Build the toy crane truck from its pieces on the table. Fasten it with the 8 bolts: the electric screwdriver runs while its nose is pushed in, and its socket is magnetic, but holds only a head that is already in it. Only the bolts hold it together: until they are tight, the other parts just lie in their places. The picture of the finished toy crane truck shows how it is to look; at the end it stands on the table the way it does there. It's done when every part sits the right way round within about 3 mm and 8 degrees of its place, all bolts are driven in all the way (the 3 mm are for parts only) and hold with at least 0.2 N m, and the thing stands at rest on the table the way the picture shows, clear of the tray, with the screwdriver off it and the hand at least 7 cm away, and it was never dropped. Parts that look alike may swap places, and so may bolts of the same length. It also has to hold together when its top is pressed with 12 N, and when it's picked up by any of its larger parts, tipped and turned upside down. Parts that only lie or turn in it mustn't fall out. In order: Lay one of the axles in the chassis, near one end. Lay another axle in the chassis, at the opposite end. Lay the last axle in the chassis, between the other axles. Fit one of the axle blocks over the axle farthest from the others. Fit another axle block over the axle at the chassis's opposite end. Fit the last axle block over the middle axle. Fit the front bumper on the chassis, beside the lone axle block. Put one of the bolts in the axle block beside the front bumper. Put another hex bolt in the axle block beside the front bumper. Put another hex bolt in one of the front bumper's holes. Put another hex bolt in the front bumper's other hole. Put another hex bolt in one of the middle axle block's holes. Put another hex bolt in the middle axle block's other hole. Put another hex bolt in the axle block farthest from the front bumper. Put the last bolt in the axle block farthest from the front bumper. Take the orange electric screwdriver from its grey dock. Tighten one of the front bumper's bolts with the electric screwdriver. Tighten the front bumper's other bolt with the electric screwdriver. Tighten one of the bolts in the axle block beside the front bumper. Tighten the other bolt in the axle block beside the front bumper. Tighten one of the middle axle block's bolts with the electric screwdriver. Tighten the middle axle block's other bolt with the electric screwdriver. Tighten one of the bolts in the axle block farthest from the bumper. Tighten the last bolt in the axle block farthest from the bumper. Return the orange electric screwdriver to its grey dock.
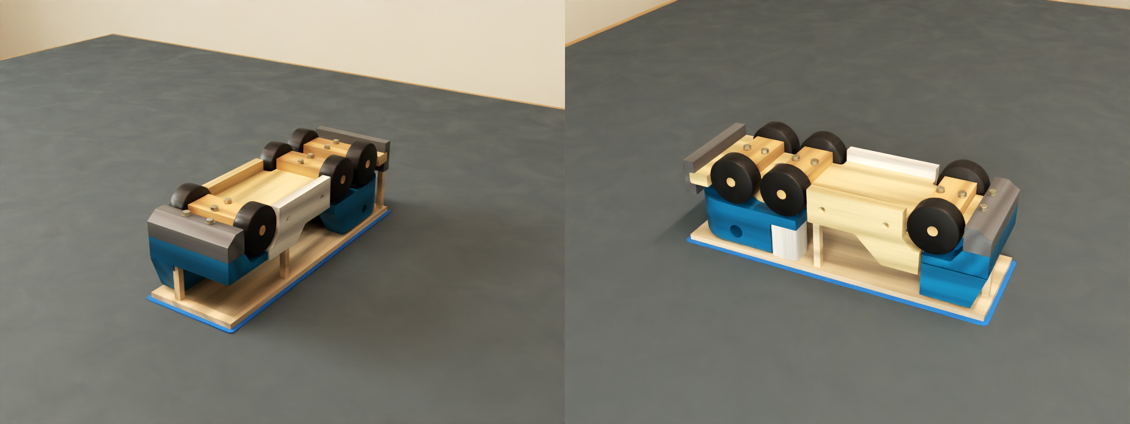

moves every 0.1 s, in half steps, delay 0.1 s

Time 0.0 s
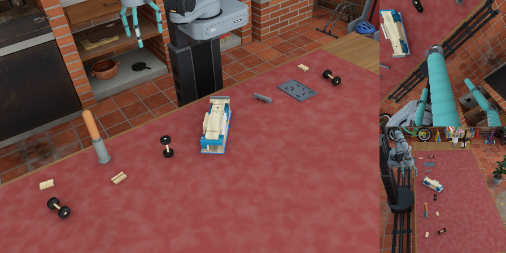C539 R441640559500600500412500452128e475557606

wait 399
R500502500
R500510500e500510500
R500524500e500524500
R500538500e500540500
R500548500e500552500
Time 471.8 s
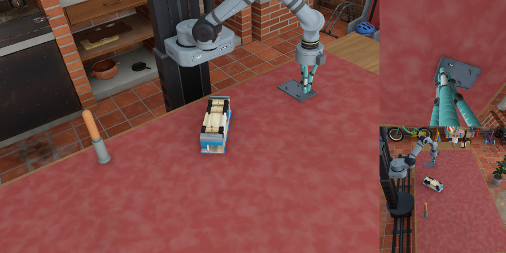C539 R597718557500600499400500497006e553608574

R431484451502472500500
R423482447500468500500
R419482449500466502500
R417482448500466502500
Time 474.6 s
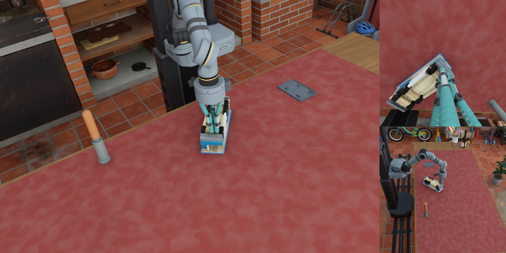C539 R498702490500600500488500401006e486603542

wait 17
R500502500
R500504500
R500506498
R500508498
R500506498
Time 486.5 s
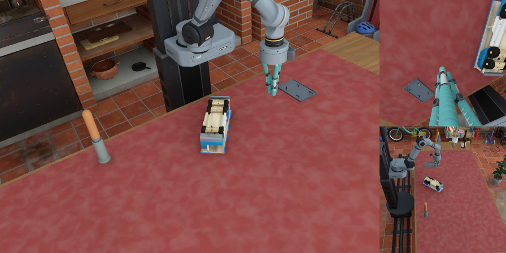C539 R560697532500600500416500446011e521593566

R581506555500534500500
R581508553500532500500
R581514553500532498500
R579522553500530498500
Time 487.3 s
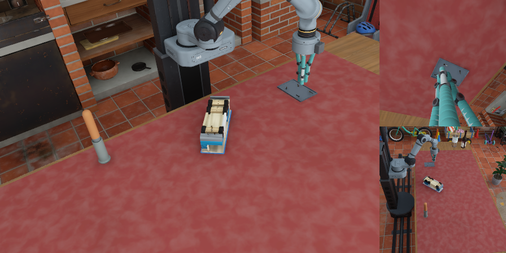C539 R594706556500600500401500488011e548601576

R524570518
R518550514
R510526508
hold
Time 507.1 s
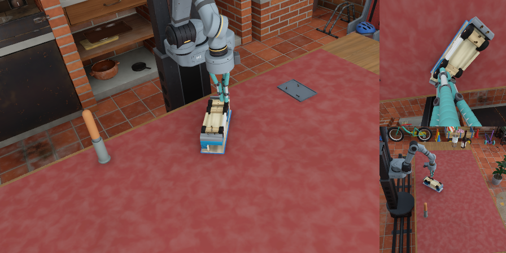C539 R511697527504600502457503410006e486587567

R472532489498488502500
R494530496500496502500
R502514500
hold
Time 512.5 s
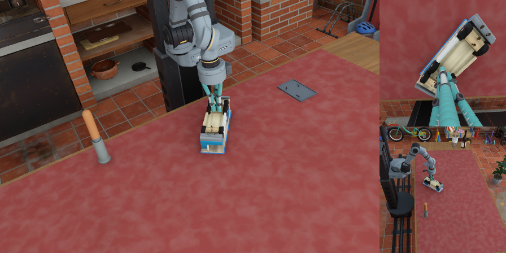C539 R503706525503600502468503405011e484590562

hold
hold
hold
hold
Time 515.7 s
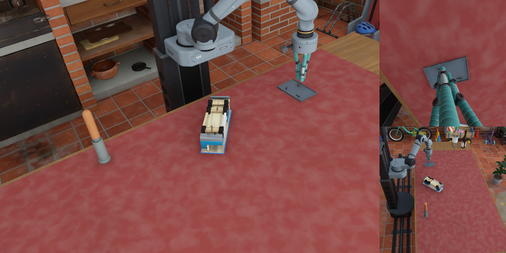C539 R599718578500600500584500446011e552606585

hold
R500504500
hold
hold
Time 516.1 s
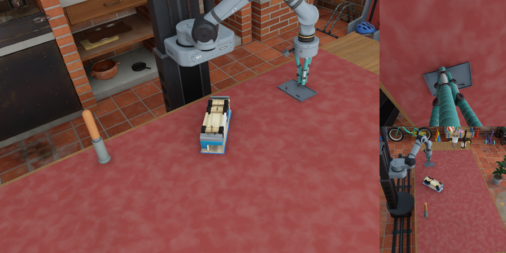C539 R600721579501600500584500445011e555609585

hold
hold
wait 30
R492500498500502500500
R484502494
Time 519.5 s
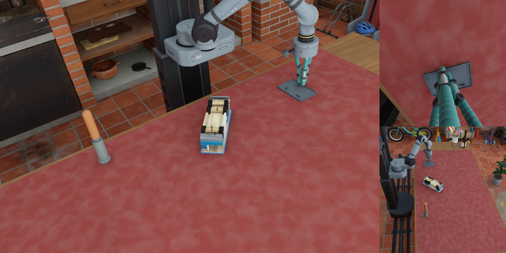C539 R600721579501600500584499445011e555609585

R480502492500504502500
R482502492
R488504496
R496506500
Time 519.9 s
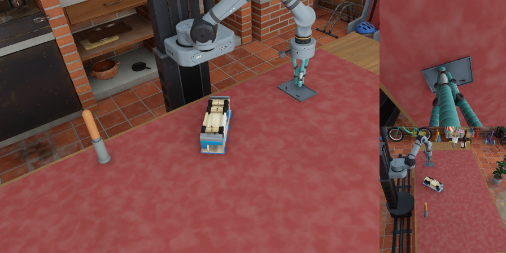C539 R596722578500600500583500443011e553608584

R500508500
R500508500
R500506500
hold
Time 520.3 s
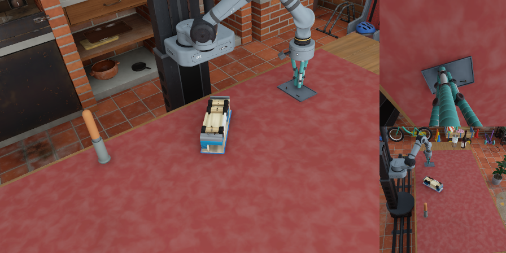C539 R596724578500600500582500443011e554609584

R500502500
R500502500498500500489
hold
R500502500500500500500
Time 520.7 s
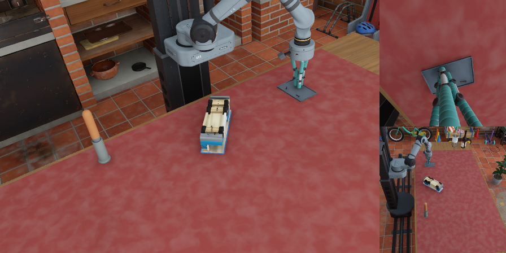C539 R596724578500600499582500443007e554609584

R500500500
hold
hold
hold
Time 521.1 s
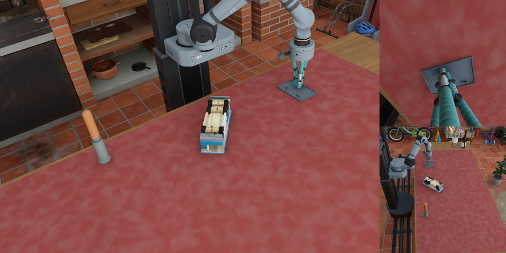C539 R596724578500600500582500443005e554609584

hold
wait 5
R498492504500492500500
R494482508500482500500
R488484514500464500500
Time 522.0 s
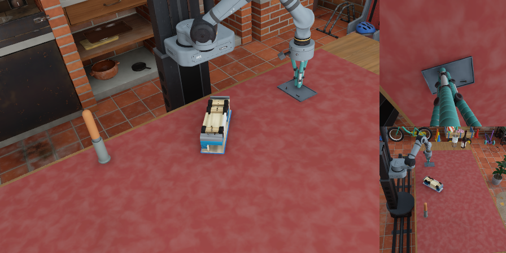C539 R596723578500600500584500445005e553608584

R482494520500448500500
R480502524500440500500
R482502522500442502500
R488506516500460502500
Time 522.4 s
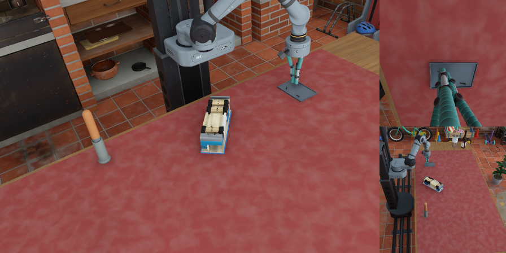C539 R593721581501600499596499472005e550606587

R494512510502480502500
hold
R500504500
R500500500500500498500
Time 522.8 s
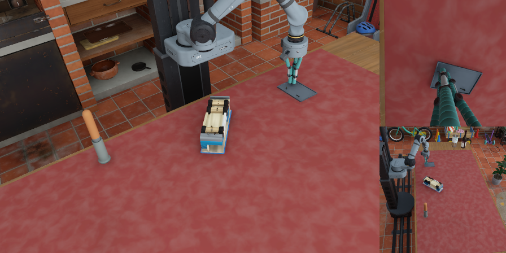C539 R591723585500600500600500498005e551606588

hold
hold
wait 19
R498502500
R498506500498498500514
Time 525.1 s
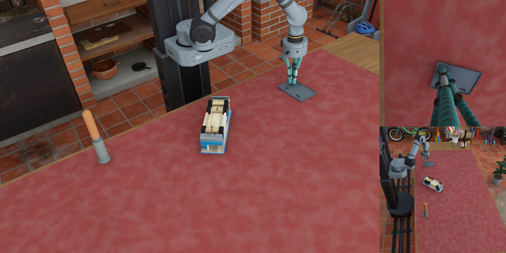C539 R591723585500600500600500498005e550606588

R498506502498498500505
R500504502
hold
hold
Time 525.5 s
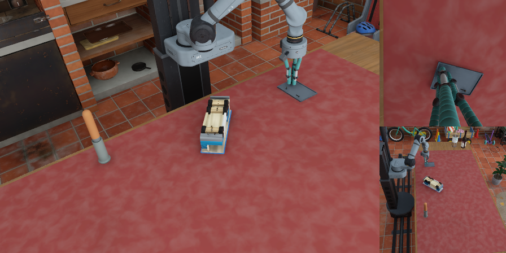C539 R590724585500600499600500499011e551606588

R500502500
R500504500500500500496
R500504500
hold
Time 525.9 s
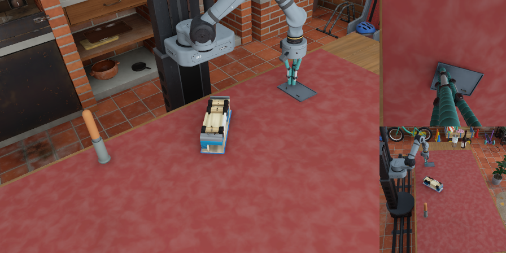C539 R590725585500600499600500499006e551607588

hold
R500504502500500500503
hold
hold
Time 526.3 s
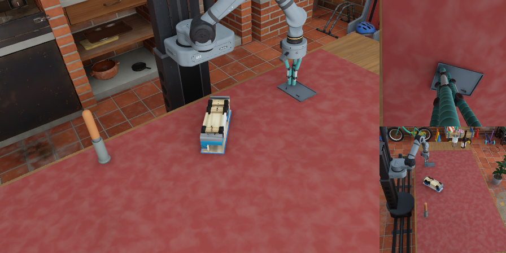C539 R590725585500600499600500499008e551607588

R498502502
R496502506
R496500506
R496496506
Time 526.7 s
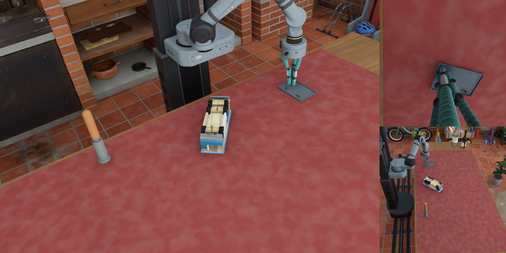C539 R590725585500600499600500499008e551606588

R498494504
R498492502
R498492504
R498492504
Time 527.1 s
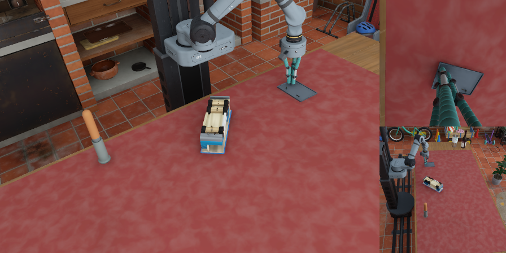C539 R590723586501600499600499499008e550606589

R496496506
R496498506
R496500508
R496502508
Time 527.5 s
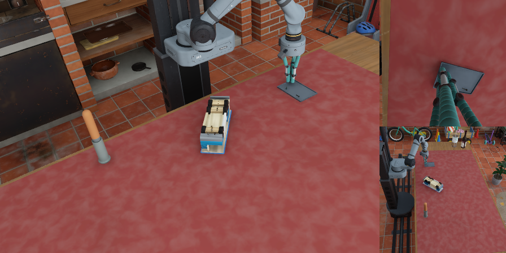C539 R589723587500600499600500499008e549605589

R498502508
R498502506
R496500504
R496498504
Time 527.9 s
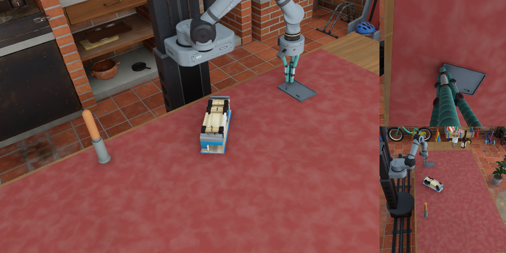C539 R588723589500600499600500499008e549605590

hold
R500498500
R500500500500500502492
R500500500
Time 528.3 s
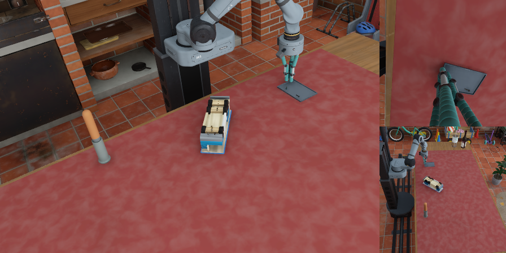C539 R588723589500600499600500499008e549604590

hold
hold
hold
hold
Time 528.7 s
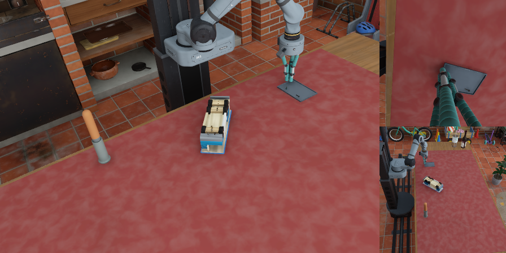C539 R588723589500600499600500499006e549604591

hold
R502494498
R502486496
R504480490
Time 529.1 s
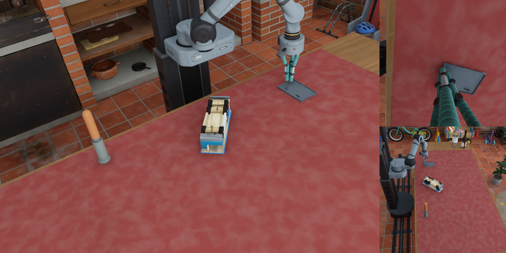C539 R588722589500600499600500499006e549604590

R506480486
R506488488
hold
hold
